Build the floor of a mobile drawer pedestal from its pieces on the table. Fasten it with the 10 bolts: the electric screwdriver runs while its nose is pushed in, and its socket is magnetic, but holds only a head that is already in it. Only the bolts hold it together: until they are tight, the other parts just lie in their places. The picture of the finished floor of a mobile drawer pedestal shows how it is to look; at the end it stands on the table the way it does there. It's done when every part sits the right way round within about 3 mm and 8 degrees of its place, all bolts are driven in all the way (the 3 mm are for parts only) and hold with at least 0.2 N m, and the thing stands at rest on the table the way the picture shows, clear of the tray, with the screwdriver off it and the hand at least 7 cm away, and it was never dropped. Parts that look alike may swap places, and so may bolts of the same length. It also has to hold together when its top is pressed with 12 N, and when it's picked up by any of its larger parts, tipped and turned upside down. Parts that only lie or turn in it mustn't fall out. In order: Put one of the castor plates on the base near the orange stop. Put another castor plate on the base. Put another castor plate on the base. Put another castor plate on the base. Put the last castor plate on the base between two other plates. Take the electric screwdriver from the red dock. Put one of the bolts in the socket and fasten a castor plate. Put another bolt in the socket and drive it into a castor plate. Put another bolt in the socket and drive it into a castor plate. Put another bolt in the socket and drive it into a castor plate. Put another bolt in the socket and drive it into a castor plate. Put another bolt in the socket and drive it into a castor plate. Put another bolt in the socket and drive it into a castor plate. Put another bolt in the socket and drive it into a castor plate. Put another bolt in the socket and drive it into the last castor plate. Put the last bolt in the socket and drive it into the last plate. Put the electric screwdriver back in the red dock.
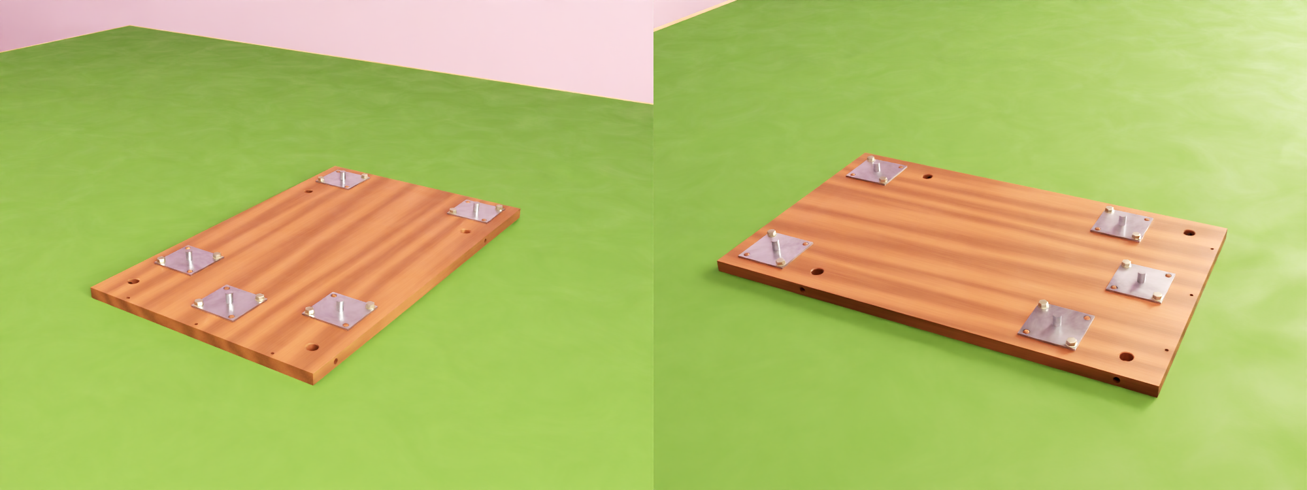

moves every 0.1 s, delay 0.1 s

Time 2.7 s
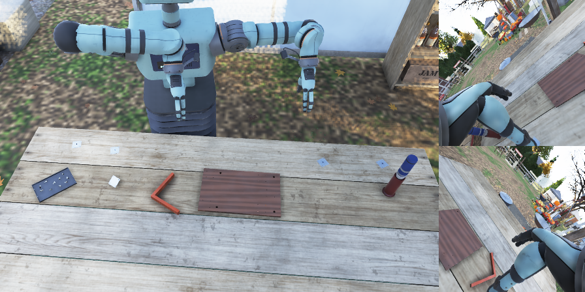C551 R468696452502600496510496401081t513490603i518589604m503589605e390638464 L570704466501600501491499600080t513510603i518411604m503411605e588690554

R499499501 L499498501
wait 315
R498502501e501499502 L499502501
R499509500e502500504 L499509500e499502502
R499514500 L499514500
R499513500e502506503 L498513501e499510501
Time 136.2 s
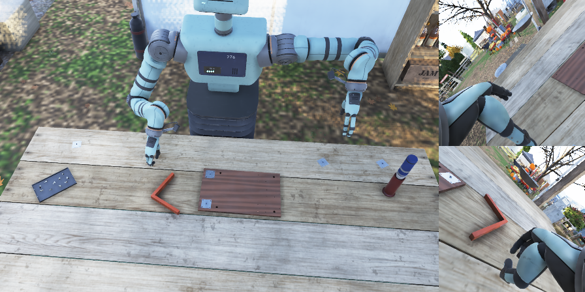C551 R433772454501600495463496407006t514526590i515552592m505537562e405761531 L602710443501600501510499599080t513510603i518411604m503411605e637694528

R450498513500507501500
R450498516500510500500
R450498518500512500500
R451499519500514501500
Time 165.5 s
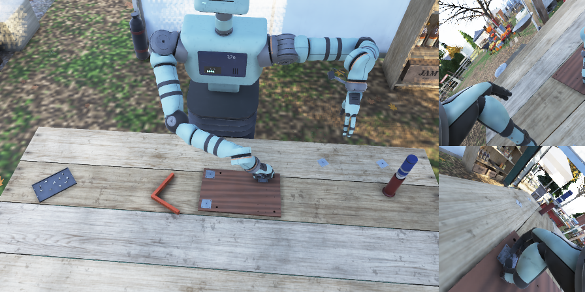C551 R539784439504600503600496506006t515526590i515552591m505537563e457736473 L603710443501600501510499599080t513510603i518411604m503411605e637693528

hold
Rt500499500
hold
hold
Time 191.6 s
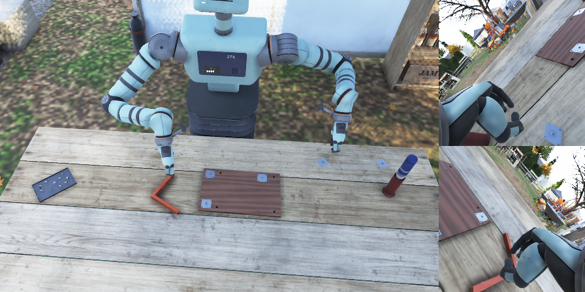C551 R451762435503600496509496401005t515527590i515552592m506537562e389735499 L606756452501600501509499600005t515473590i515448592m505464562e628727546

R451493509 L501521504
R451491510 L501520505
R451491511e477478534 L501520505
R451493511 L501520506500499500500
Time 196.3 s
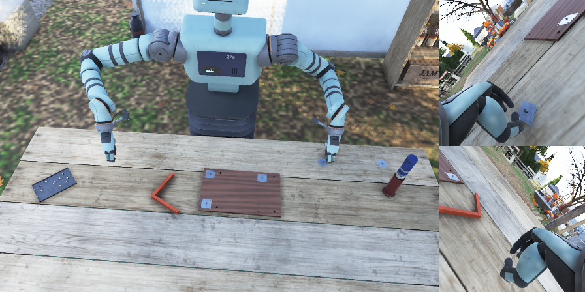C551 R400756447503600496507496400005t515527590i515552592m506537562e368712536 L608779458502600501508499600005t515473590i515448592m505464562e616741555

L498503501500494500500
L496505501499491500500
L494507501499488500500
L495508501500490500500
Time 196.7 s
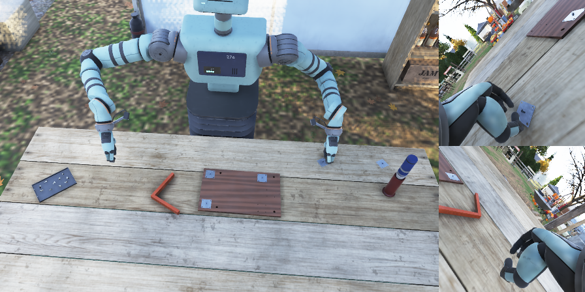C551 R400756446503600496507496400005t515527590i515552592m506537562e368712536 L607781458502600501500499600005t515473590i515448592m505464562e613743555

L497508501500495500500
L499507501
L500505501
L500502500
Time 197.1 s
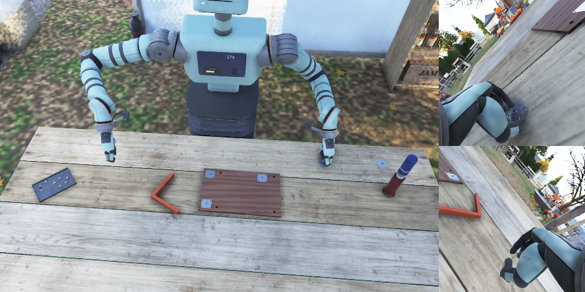C551 R400756446503600496507496400005t515527590i515552592m506537562e368712536 L606785458501600501490499599005t515473590i515448592m505464562e609748556

L500500500
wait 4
L501499501
L501500501
hold
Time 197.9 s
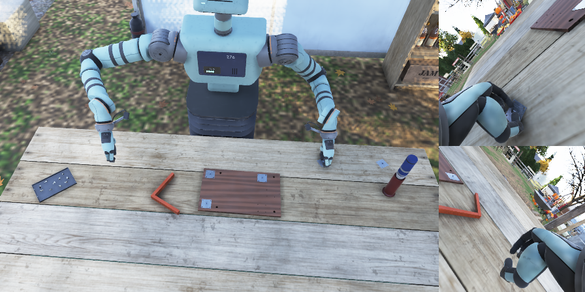C551 R400756447503600496507496400005t515527590i515552592m506537562e368712536 L606786458501600501490499599005t515473590i515448592m505464562e608748556

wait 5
Li500500499
hold
hold
L501498501
L501497501
L501498501i500500501
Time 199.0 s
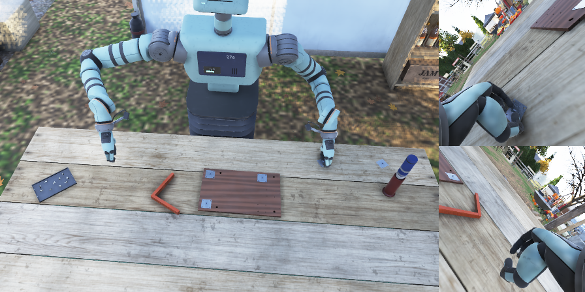C551 R400756446503600496507496400005t515527590i515552592m506537562e368712536 L606786458501600501490499599005t515473590i515448591m505464562e609748556

L501500501
hold
L500500501
hold
hold
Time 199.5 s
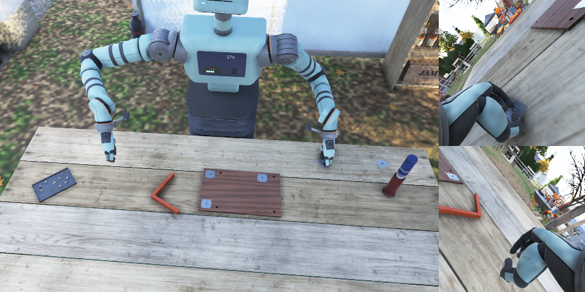C551 R400756447503600496507496400005t515527590i515552592m506537562e368712536 L606786458501600501490499599005t515473590i515448592m505464562e609748556

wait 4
Li499500500
hold
Lt500498500i500503500
Lt500496500i501505500
hold
Lt500497500i501505500
Lt500497500i500505500
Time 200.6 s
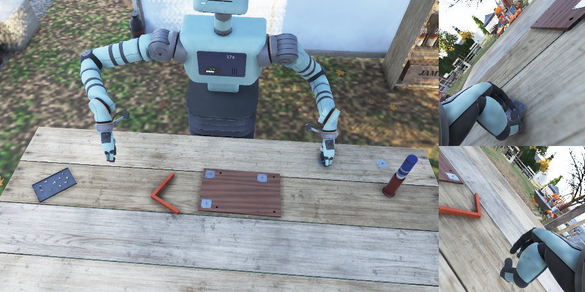C551 R400756447503600496507496400005t515527590i515552592m506537562e368712536 L606786458501600501490499599000t515470590i516453591m505464562e609748556

Li500501500
Lt500501500
Lt500500499i500501499m500500499
Lt500499499i500502499m500500498
hold
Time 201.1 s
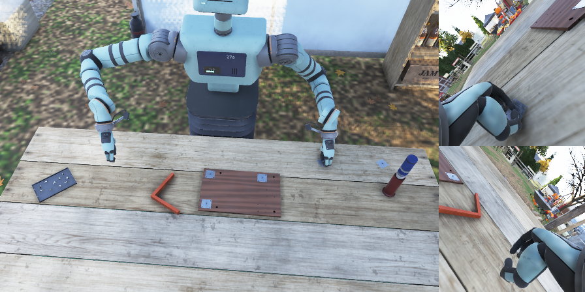C551 R400756447503600496507496400005t515527590i515552592m506537562e368712536 L606786458501600501490499599000t515470590i516454591m505464561e609748556

Lm500500498
Lm500500498
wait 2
L501498501
L501497501
L500493501
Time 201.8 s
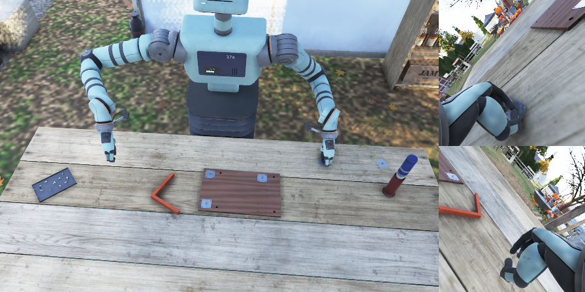C551 R400756447503600496507496400005t515527590i515552592m506537562e368712536 L606786458501600501490499599000t515470590i516455591m506463559e609748556

L499488502
L499486501
L500488500
L501492500
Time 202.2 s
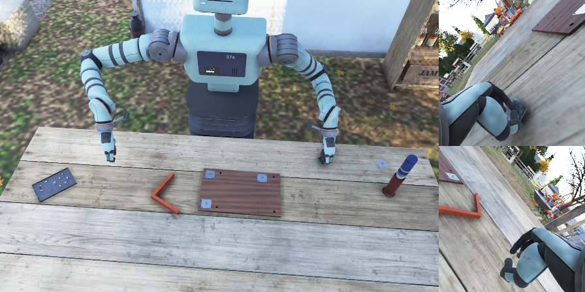C551 R400756447503600496507496400005t515527590i515552592m506537562e368712536 L606782459502600501490499599000t515470590i516455591m506464559e610746556

L501496501
hold
hold
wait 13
L498494497500501500500
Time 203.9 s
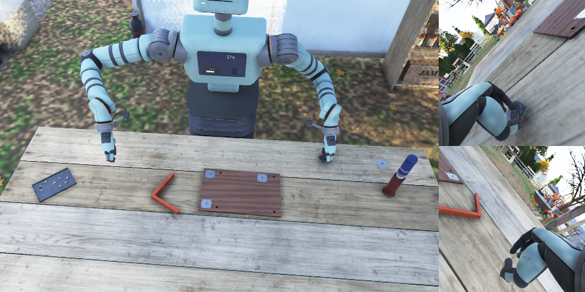C551 R400756447503600496507496400005t515527590i515552592m506537562e368712536 L606780459501600501490499599000t515470590i516455591m506463559e611745555

L495488492500503500500
L490485482500506500500
L484484472500509500500
L478489465500512500500e510503457
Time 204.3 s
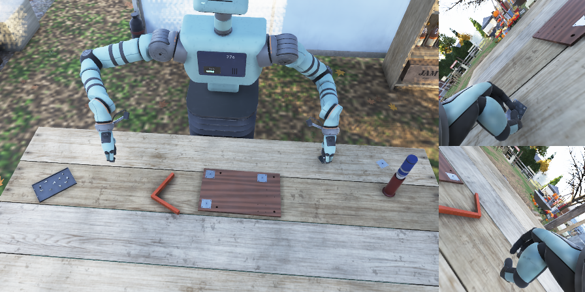C551 R400756447503600496507496400005t515527590i515552592m506537562e368712536 L603776454502600501495499600000t515470590i516455591m506464559e615744550

L473496462500514500500
L470499463500514500500
L469499465499515501500
L467498466499515501500e493506457
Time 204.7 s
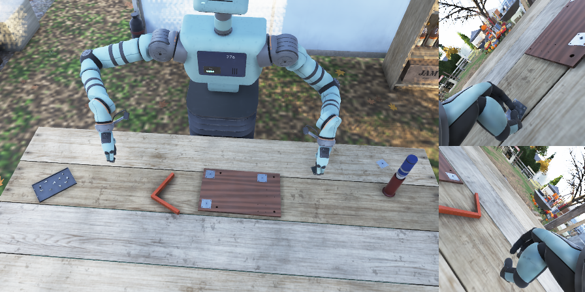C551 R400756446502600496507496400005t515527590i515552592m506537562e368712536 L592775438502600502515498599000t515470590i516455591m506464559e618746530

L464499467499514500500
L460500469499511501500
L459501470500508501500
L458502473500506500500
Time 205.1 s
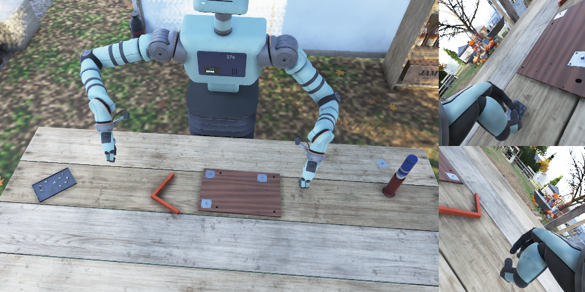C551 R400756446502600496507496400005t515527590i515552592m506537562e368712536 L575775423502600501535499594000t515470590i516455591m506464559e613748510

L456502475499503500500e470511466
L456500477499501501500
L457500480
L457503482
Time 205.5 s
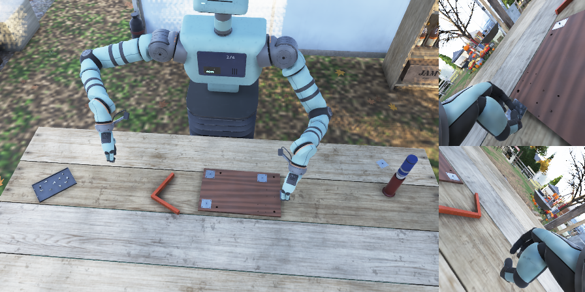C551 R400756446503600496507496400005t515527590i515552592m506537562e368712536 L556776411502600501540498592000t515470590i516455591m506464559e601751494

L458507484
L467509489
L480508494
L491505498
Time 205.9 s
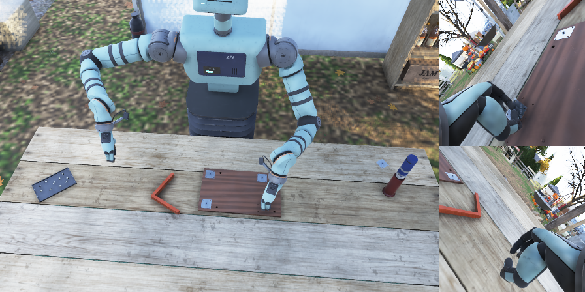C551 R399757446503600496507496400005t515527590i515552592m506537562e368712536 L539779404502600501540498592000t515470590i516455591m506464559e589753485

hold
hold
hold
hold
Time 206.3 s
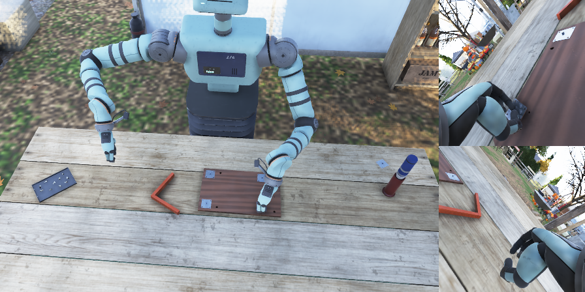C551 R399756447503600496507496400005t515527590i515552592m506537562e368712536 L536781403502600501540499592000t515470590i516455591m506464559e587754484

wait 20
L501500501
L502502502
L502504502500499500500
L502504501
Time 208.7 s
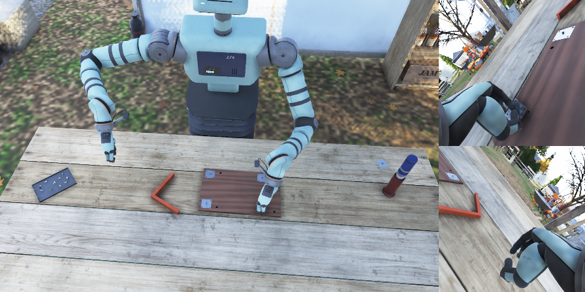C551 R399756446503600496507496400005t515527590i515552592m506537562e368712536 L537782403502600501540499592000t515470590i516455591m506464559e587754485

L501504501
L500503501
L500501501
hold
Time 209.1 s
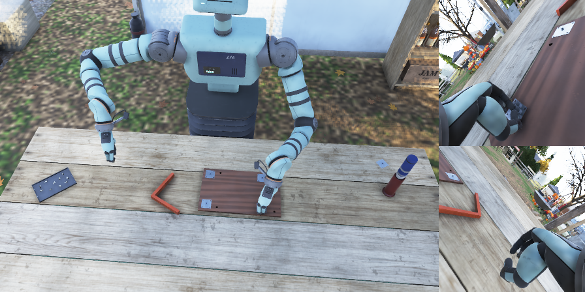C551 R399756446503600496507496400005t515527590i515552592m506537562e368712536 L537784403502600501539499592000t515470590i516455591m506464559e587754486

L501499501
hold
hold
hold
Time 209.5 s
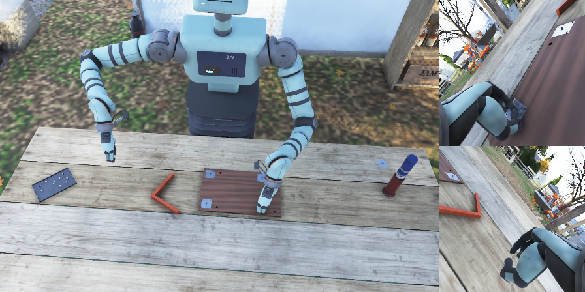C551 R399756446503600496507496400005t515527590i515552592m506537562e368712536 L537784403502600501539499592000t515470590i516455591m506464559e587754486

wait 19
Lt500499500
Lt500501500i500501500
Li500499500
Lt500502500i500497500
Lt500503500i500496500
Lt500503500i499494500m500500502
hold
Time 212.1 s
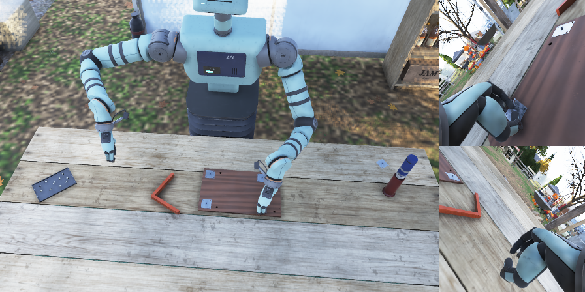C551 R399756446503600496507496400005t515527590i515552592m506537562e368712536 L537784403502600501539499592001t514472590i516452591m505464559e587754486

Lm500500503
hold
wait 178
L501497501
L501495501
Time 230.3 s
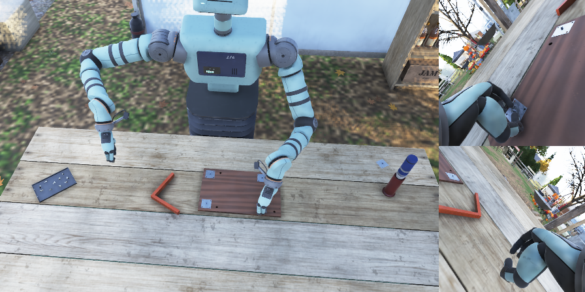C551 R399756446503600496507496400005t515527590i515552592m506537562e368712536 L537784403502600501539499592005t514473590i515448591m505464562e587754486

L502491502
L503487503
L510481506500498500500
L518475509500496500500
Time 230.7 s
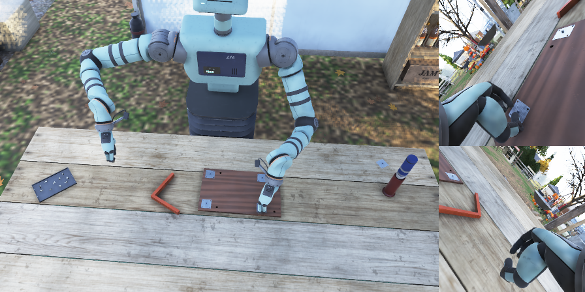C551 R399756446503600496507496400005t515527590i515552592m506537562e368712536 L537781404502600501539499592005t514473590i515448591m505464562e588754485

L529477513500495500500
L539483516500493500500
L545490518500492500500e524500524
L547496520500492500500
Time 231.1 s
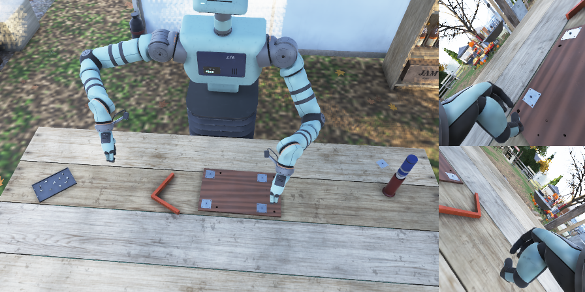C551 R399756446503600496507496400005t515527590i515552592m506537562e368712536 L549772409502600500531499595005t514473590i515448591m505464562e596752490

L548498520501491500500
L549498521501491500500
L548499521500492500500
L547501521500491499500e516496532
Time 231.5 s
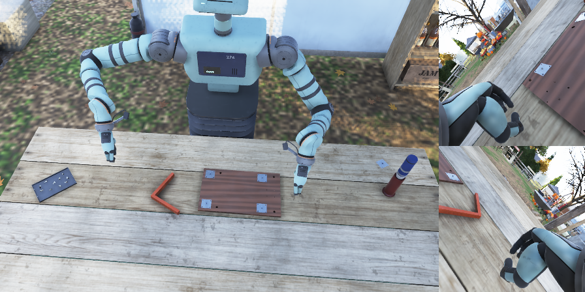C551 R399756446503600496507496400005t515527590i515552592m506537562e368712536 L571771417501600501519499598005t514473590i515448591m505464562e608751503

L547501522500491499500
L548500522500491500500
L549497521501491500500
L550496520501491499500e511490526
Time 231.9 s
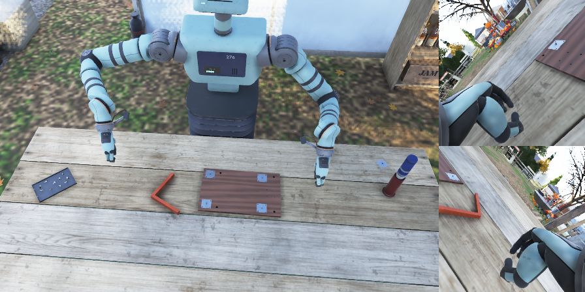C551 R400756447503600496507496400005t515527590i515552592m506537562e368712536 L592771426501600500506500600005t514473590i515448591m505464562e615748519

L550497519500492499500
L548498519500492500500
L546499519500491500500e504495519
L547499519500491499500
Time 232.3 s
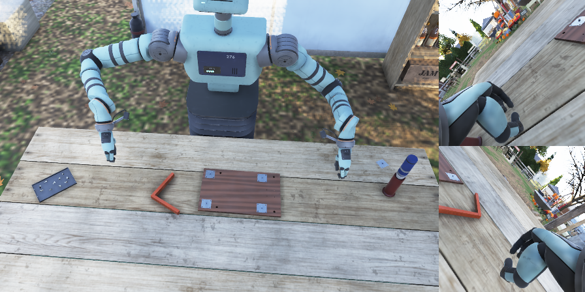C551 R400756447503600496507496400005t515527590i515552592m506537562e368712536 L614770435501600501493499600005t514473590i515448591m505464562e620743530

L548499520500491499500
L548499521500491499500
L548499522501491499500e502495512
L548498521500491500500
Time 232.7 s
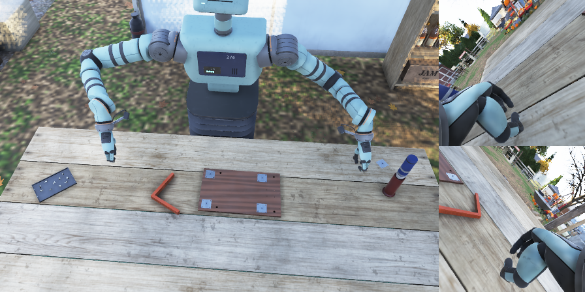C551 R400756446503600496507496400005t515527590i515552592m506537562e368712536 L636770443501600501479499598005t514473590i515448591m505464562e621741538

L547500520500491500500
L546502520500491499500
L543509518500492499500
L539517516501493499500
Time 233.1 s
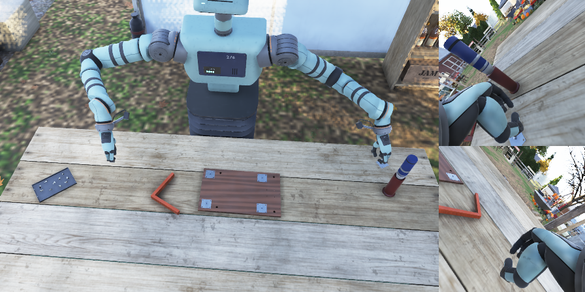C551 R400756446503600496507496400005t515527590i515552592m506537562e368712536 L657771452500600501466499594005t514473590i515448591m505464562e623738541

L529518512501495499500
L517515507500497499500
L508509504
hold
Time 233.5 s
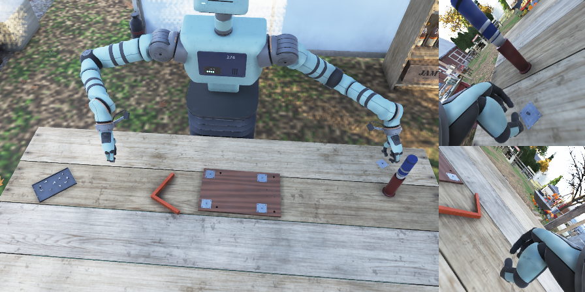C551 R400756446503600496507496400005t515527590i515552592m506537562e368712536 L671778457500600501459499591005t514473590i515448591m505464562e622739540

hold
hold
hold
hold
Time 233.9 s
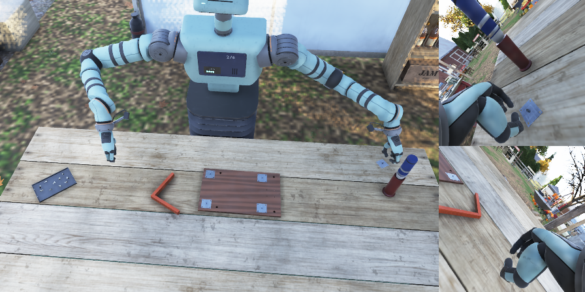C551 R400756446502600496507496400005t515527590i515552592m506537562e368712536 L672779457501600502459499591005t514473590i515448591m505464562e622739540

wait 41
L499499501e497503498
L497502501
L494505500
L493509500
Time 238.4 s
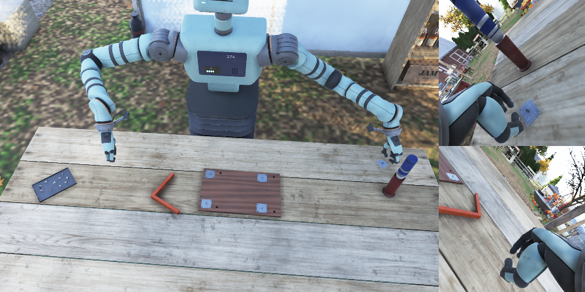C551 R400756446502600496507496400005t515527590i515552592m506537562e368712536 L671780457501600502459499591005t514473590i515448591m505464562e621740540

L493511500500499500500
L495509500
L498506500
L499504501
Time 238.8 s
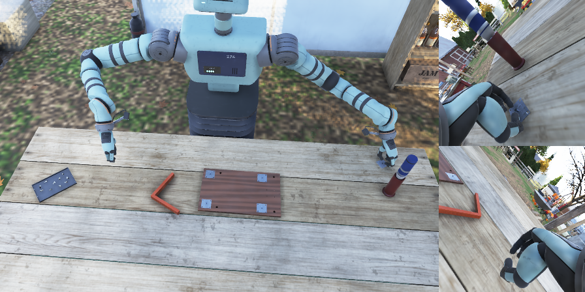C551 R400756446503600496507496400005t515527590i515552592m506537562e368712536 L668784457501600502458499591005t514473590i515448591m505464562e619743540

L499503501
hold
L500499501
Li500500501
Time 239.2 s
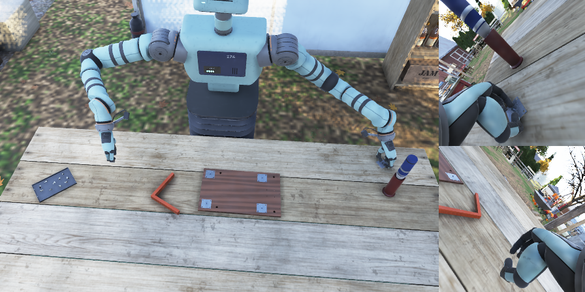C551 R400756446503600496507496400005t515527590i515552592m506537562e368712536 L668786457501600502458499591005t514474590i515448591m505464562e619743540

hold
Li500499501
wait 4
Lt500498500i500502500
Lt500495500i500505500
hold
Li500505500
Lt500497500i500499500
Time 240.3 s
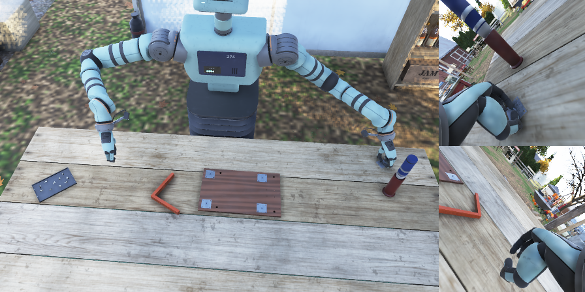C551 R400756446503600496507496400005t515527590i515552592m506537562e368712536 L668786457501600502458499591000t514469590i515452591m505464562e619743540

Li500499500
Lt500497500
Lt500500499i500502500
Lm500500498
hold
Lm500500498
Lm500500498
hold
